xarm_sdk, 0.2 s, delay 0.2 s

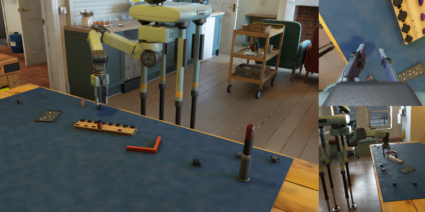R 608 -74 92, 0 -1 -100, 97 -24 1, 34. Base. Camera 1797 1035 707, -79 -49 -37, -53 85 2
arm.set_servo_cartesian([608.3, -74.3, 92.1, 179.6, 0.4, 76.2])
arm.set_gripper_position(243)
base.move(0.0, 0.0, 0.0)

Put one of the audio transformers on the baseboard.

arm.set_servo_cartesian([553.0, -138.9, 92.9, 180.3, 0.4, 56.4])
